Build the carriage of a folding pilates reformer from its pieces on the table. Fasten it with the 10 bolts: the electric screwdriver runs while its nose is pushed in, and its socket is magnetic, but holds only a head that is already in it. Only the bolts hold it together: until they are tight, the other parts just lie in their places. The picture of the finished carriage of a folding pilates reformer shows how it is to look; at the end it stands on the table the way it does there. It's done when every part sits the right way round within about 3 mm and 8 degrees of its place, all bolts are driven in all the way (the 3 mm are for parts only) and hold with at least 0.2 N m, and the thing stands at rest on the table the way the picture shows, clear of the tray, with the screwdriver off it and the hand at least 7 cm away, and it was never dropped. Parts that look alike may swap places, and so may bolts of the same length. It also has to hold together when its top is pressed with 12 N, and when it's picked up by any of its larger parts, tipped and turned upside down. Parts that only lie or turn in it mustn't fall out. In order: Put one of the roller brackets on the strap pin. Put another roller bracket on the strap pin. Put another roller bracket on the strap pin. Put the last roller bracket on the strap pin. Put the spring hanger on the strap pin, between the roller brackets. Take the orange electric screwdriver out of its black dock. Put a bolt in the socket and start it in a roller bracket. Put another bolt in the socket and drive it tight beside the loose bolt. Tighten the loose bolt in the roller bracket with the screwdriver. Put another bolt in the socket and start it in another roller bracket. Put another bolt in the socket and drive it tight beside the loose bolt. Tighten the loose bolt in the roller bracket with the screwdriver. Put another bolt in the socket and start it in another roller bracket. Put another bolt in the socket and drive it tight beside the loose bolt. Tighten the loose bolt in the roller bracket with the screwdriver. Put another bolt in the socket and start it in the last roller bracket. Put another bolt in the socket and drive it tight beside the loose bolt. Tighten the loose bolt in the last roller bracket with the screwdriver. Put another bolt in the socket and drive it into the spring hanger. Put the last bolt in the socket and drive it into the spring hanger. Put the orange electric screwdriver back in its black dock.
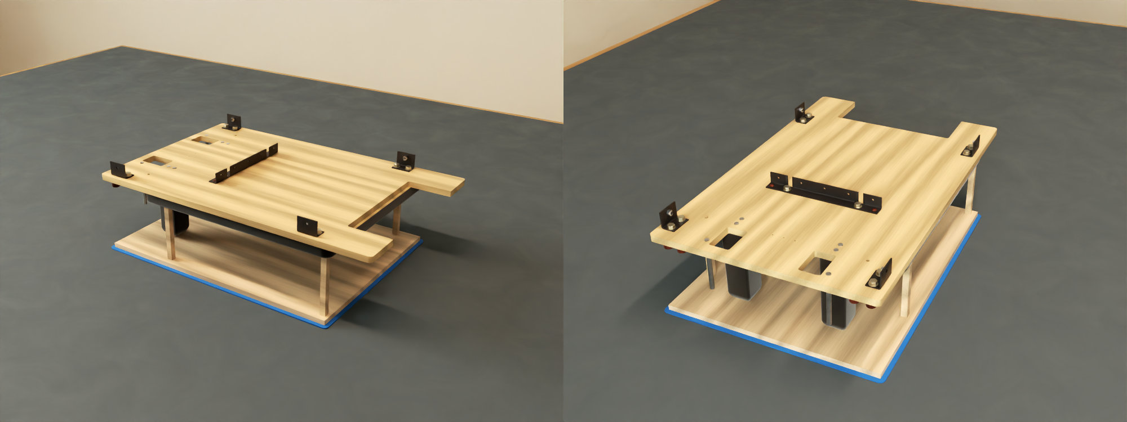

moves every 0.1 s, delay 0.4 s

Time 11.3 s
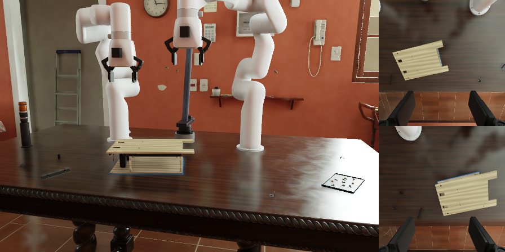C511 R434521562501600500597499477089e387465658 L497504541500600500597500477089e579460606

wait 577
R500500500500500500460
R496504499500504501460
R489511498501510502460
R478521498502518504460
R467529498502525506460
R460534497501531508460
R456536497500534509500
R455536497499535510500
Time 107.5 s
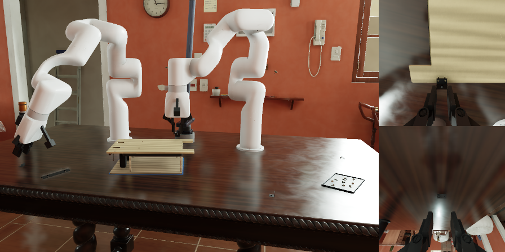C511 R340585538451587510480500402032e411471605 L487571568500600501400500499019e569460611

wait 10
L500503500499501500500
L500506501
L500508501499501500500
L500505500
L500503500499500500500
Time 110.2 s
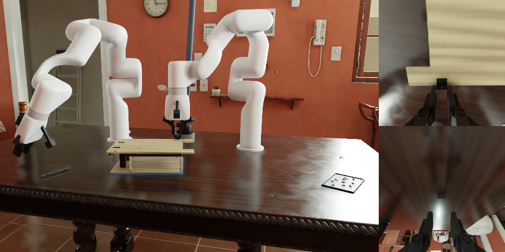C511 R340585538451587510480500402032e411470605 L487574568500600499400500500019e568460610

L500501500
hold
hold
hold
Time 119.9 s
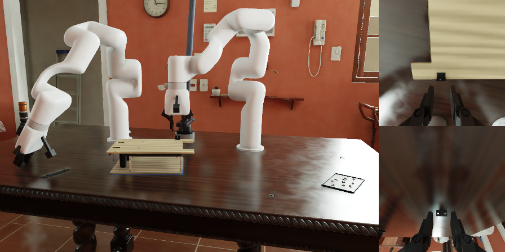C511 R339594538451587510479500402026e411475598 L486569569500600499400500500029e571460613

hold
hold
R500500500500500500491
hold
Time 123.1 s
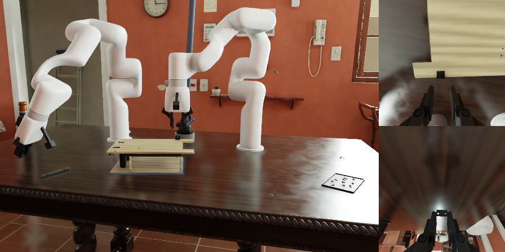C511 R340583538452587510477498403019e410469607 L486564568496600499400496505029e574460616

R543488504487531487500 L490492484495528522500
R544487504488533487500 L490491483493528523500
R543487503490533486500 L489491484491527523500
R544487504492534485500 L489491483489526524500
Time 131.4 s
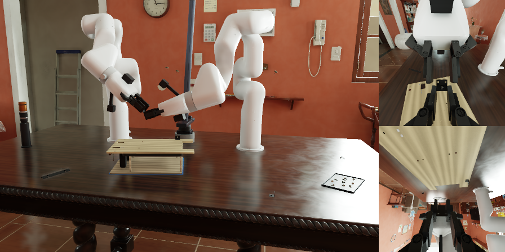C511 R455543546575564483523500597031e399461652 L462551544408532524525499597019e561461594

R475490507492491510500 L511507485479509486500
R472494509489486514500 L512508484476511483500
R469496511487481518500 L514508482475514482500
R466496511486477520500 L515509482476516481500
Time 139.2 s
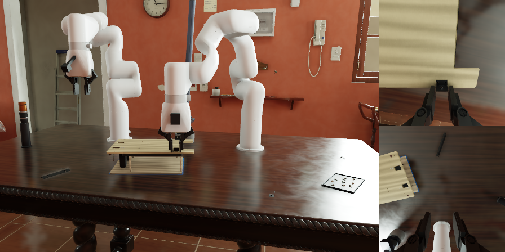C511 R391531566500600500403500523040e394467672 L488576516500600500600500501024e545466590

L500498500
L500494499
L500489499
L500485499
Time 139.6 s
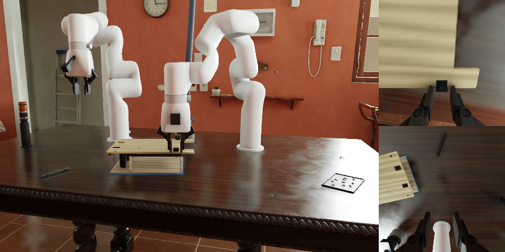C511 R391531566500600500403500523040e394467672 L488576516500600500600500501029e545466590

L500485499
hold
L500497500
L500501501500500500500
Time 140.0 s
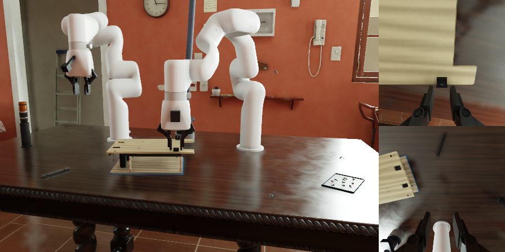C511 R391531566500600500403500523040e394467672 L488572515500600500600500501029e547465590

hold
hold
hold
hold
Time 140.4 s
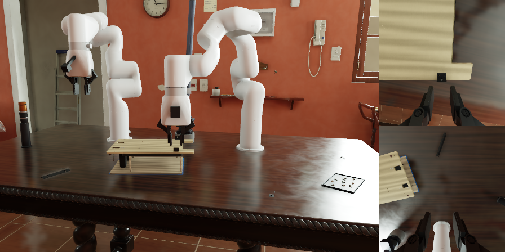C511 R391531566500600500403500523040e394467672 L488570515500600500600500501029e548465591

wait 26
L500499500
L501494499500499500500
L501486499500496501503
L506485496500489502500
L512493494501481502500
L519501490502472502500
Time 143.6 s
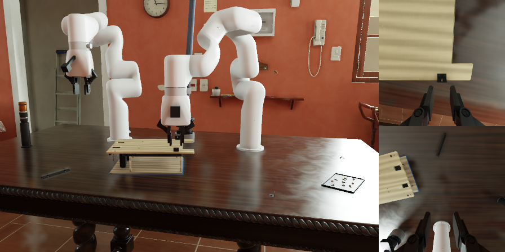C511 R391531566500600500403500523040e394467672 L488569516500600500600500501029e548464591

L521502486503465504500
L525503484503459505500
L526504486504459504500
L525503487505459504500
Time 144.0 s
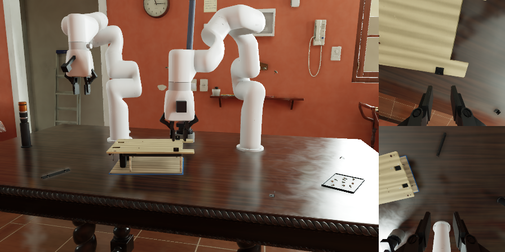C511 R391531566500600500403500523040e394467672 L492566513497600501596503526032e552463591

L526503486506459504500
L526505486507458503500
L523504486507459503500
L524503486507459503500e496502496
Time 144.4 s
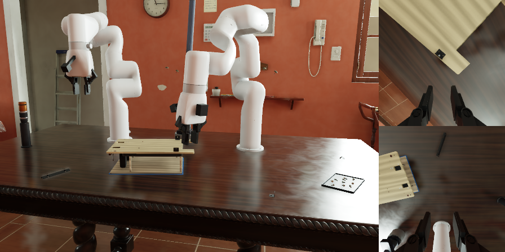C511 R391531566500600500403500523040e394467672 L502567507490599502565505576032e554463590

L526503485508458503500
L524504486509460503500
L527504484510459503500
L527504484510459502500
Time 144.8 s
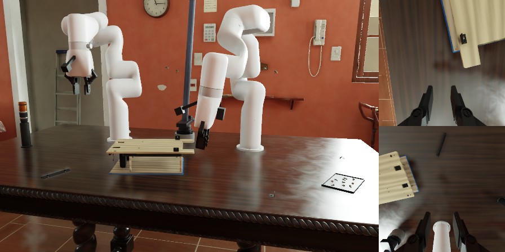C511 R391531566500600500403500523040e394467672 L512568501483599505509497600032e554463588

L523504486511461502500
L524504485512460502500
L526504485513459502500
L524504486513460502500e489509485
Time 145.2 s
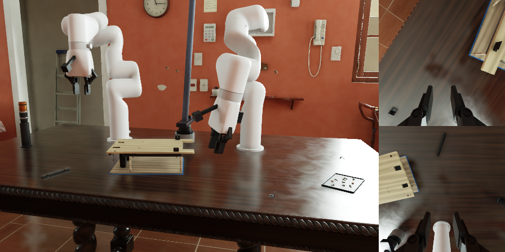C511 R391531566500600500403500523040e394467672 L522570494477597507453483586032e552465584

L524504487514461501500
L526503487515460501500
L526503486516460501500
L526503486516461501500
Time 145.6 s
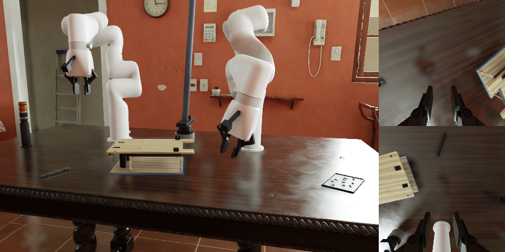C511 R391531566500600500403500523040e394467672 L532572488470595509415469542032e549468579

L524503486517461501500
L525502485517462501500
L524503485518463500500e499518476
L524504486518463500500
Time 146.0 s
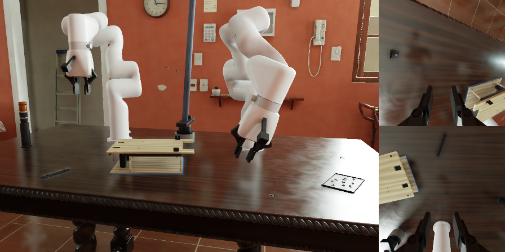C511 R391531566500600500403500523040e394467672 L542573482464593511408466482032e546473571

L523505486518465500500
L525507486518467500500
L521510488516471500500
L515517491512479500500
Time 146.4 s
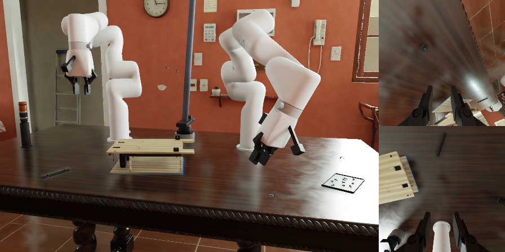C511 R391531566500600500403500523040e394467672 L552574475458590513432478429032e546479561

L509523495506488500500e500516486
L502522499502495500500
L501516501
L502507500500500500500
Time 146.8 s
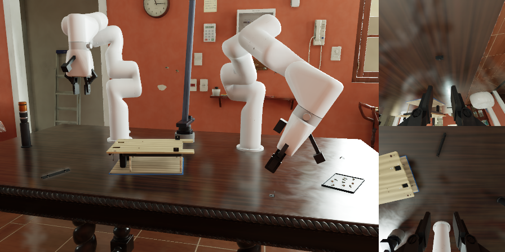C511 R391531566500600500403500523040e394467672 L561579470453587514468498405032e549487552

hold
hold
hold
L500500500
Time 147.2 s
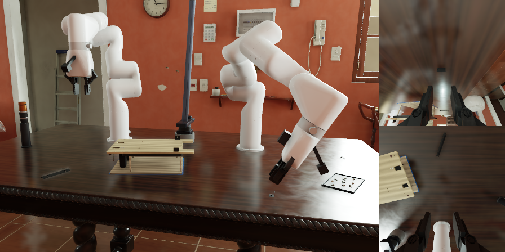C511 R391531566500600500403500523040e394467672 L562585470452587514472500404032e548490549

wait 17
L500506501500498500500
L499513501500496500500
L498519502
L498519501500498500500
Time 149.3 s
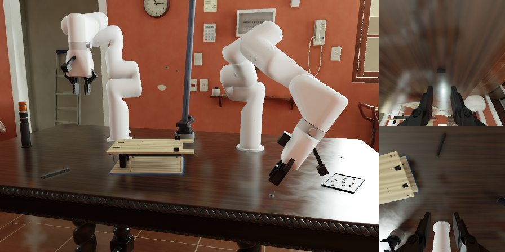C511 R391531566500600500403500523040e394467672 L562586470452587515471500404032e548490549

L501517500
L501512500
L501506499
hold
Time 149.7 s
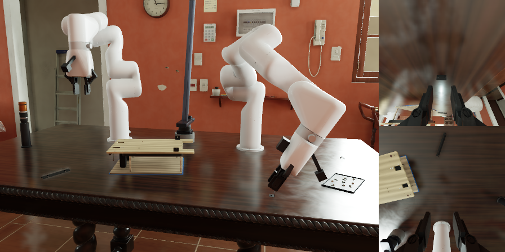C511 R391531566500600500403500523040e394467672 L561592470452587513475501403032e547492548

L500500500
L500499500500500500492
hold
L500500500
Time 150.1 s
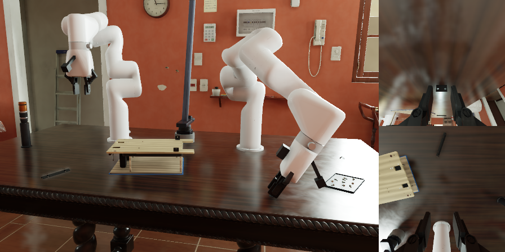C511 R391531566500600500403500523040e394467672 L562596470452587513476501403032e547494547

hold
L499500500500500500487
hold
L500500500
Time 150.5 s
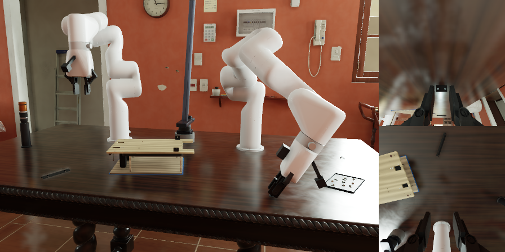C511 R391531566500600500403500523040e394467672 L562595470452587513476501403024e548494547

hold
L500500500500499500491
L500500500
hold
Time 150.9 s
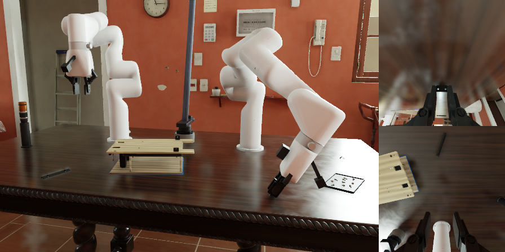C511 R391531566500600500403500523040e394467672 L562595470452587513476501403019e547494547

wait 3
L500499500
L500493500
L500485500
L501483499
L501488500500501500500
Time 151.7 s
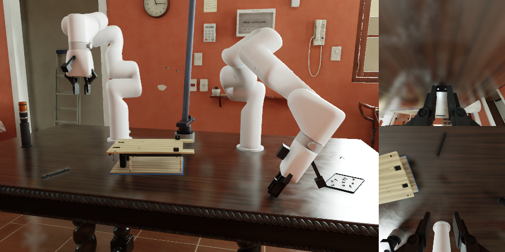C511 R391531566500600500403500523040e394467672 L562595470452587512477501403019e547494547

L500493500
hold
hold
hold
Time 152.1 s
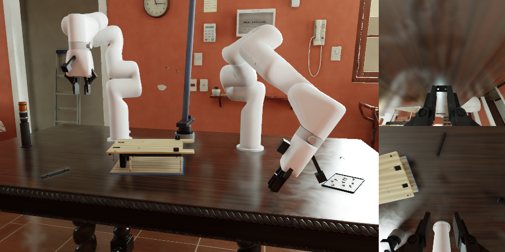C511 R391531566500600500403500523040e394467672 L562590470452587512477500403019e548491549

hold
hold
hold
hold
hold
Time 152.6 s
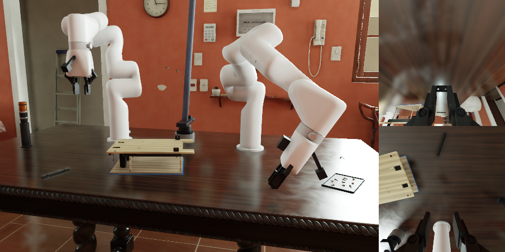C511 R391531566500600500403500523040e394467672 L562589470452587512476500403019e548491549

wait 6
R502499497500499499492 L500497500e497501501
R509497491499495496500 L500488500
R517493481498490492500 L497480503
R526489471496484488500 L491476508500500501500
R533488464494480485500 L482479516501500503500
R542488462492477483500 L474480524501500504500
R549489464490476482500 L468480529501500504500
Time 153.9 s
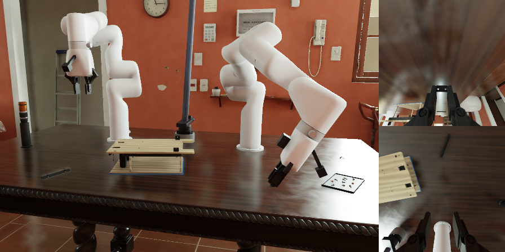C511 R394529562505600499401505516032e394466669 L562585470451587512476500403019e547489551

R552491469488477482500e494498478 L461481534502500505500e494474536
R551493474486478483500 L458482537502500505500
R553494478485479483500 L457479537501500505500
R557496482483479483500 L457477536502500505500
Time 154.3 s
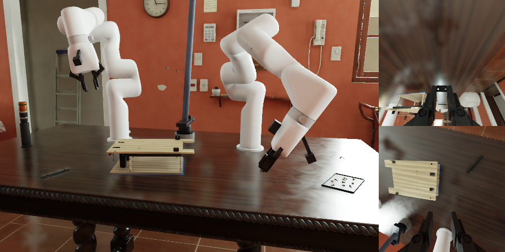C511 R411524547529596494405527483032e393463657 L552576479447584512477499403019e546479561

R558500487482480483500 L456478536502501506500
R559503493481481484500 L458479535502500505500
R560506498479481483500e485504490 L458479537501500505500
R557512503477482483500 L459480537501500505500
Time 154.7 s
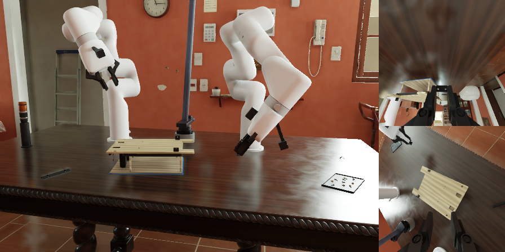C511 R432522536552584488424540449032e391462650 L534567495441580514477500403019e549468579

R549524507475484483500 L459482537501500506500
R540534512475486484500 L458482536501500506500
R528540514476489486500e463519472 L457480536501500505500e542505515
R520539514479491488500 L460479535501500505500
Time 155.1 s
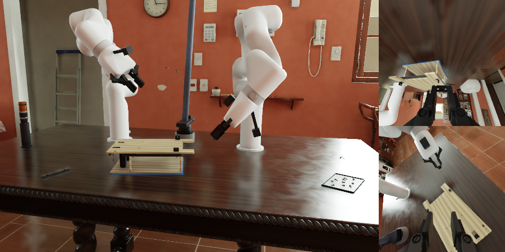C511 R456525534573566483451534420032e387463645 L518559510435575516477501403019e571460593

R514535511484494490500 L464481532501500505500
R511528510487496493500 L469483529501500505500
R507520508491498495500 L475487523501500504500
R504512506495498497500 L480491518501500503500
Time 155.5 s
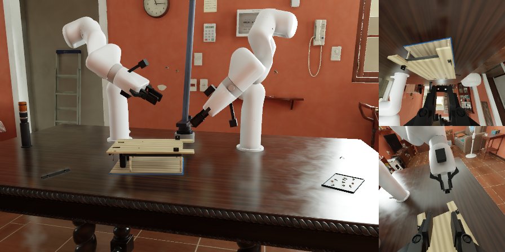C511 R469539538587545479471512405032e374470634 L501551525430569517477501403019e589462599

R501506502 L485494513501500502500
R501501501499500500500 L491495507500500502500
hold
hold
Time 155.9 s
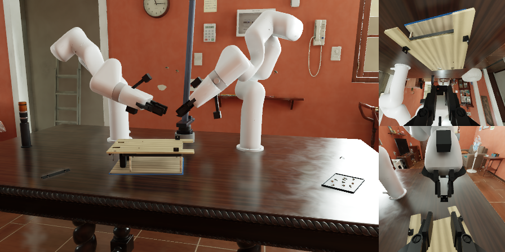C511 R472548541591534478476501403032e363480624 L490546536426565518477501403019e594463601

L500500500
hold
hold
hold
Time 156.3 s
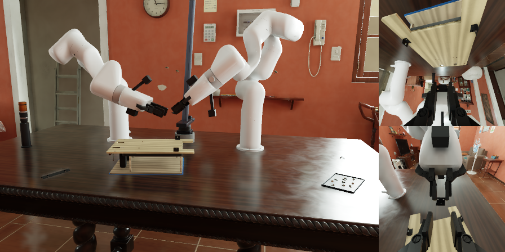C511 R473548541591534478476500403032e363480624 L488544538425564518477501403019e595463601

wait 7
R501500500
R505501500499501499500
R510504500499502499500
R513506500499502499500
R515505500499502499500
R513504498
R510503498
R505501497
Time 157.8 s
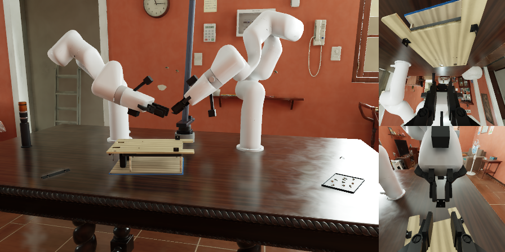C511 R475549541591533476475499403032e361484619 L488544538425564518477501403019e594463601

hold
hold
hold
hold
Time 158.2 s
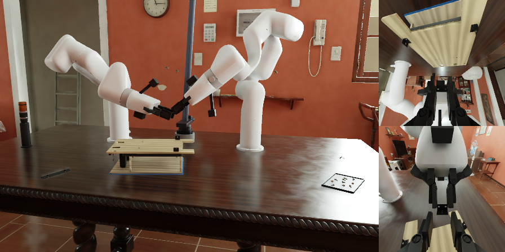C511 R480551540591532474473499404032e360489613 L488544538425564518477501403019e594463601

R500500500499500500492
hold
hold
hold
R500499500500500500488
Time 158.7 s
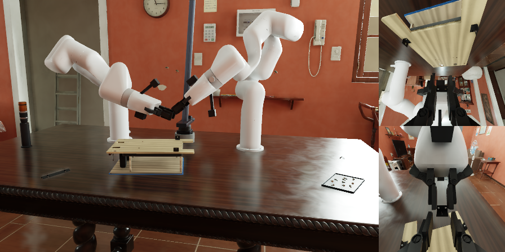C511 R480551540591532474473498404032e359490612 L488544538425564518477501403019e595463601

hold
hold
hold
R500500501500500500492
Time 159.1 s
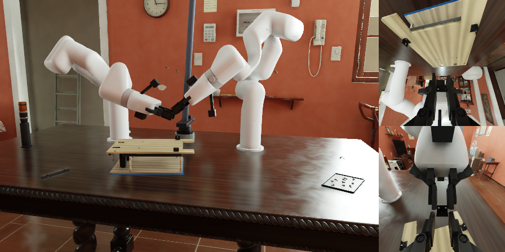C511 R480551540591532474473498404023e359490612 L488544538425564518477501403019e594463601

hold
hold
hold
hold
hold
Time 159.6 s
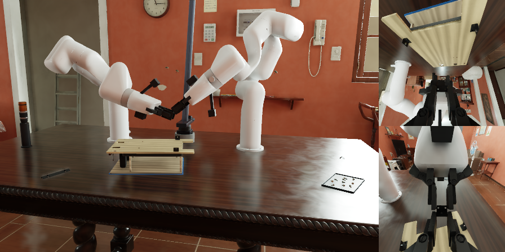C511 R480551540591532474473498404019e359490612 L488544538425564518477501403019e595463601

L500500499500500499515
L500500499500500499504
L500500499500500500512
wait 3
L500500501
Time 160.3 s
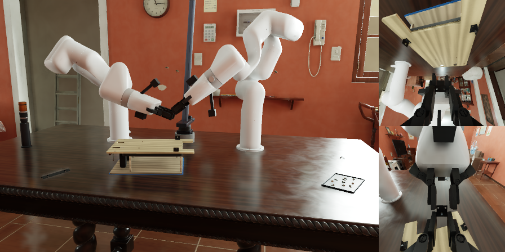C511 R480551540591532474473498404019e359490612 L488544538426564518477501403023e594463601

hold
hold
hold
hold
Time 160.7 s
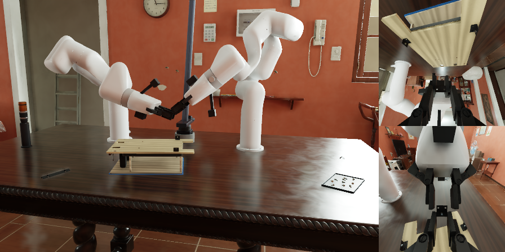C511 R480551540591532474473498404019e359490612 L488544538426564518477501403031e594463601

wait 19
L501499500
L505495498
L511489497
L515485495e515505508
L515486495
L513489496
L509491498500500500500
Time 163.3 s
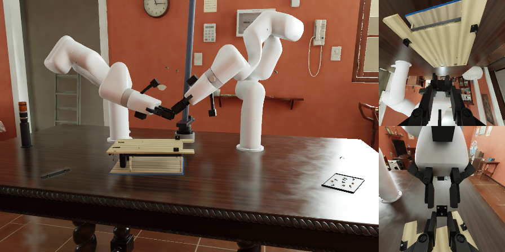C511 R480551540591532474473498404019e359490612 L489543538426564519477501403031e596464603

L505496499
hold
hold
hold
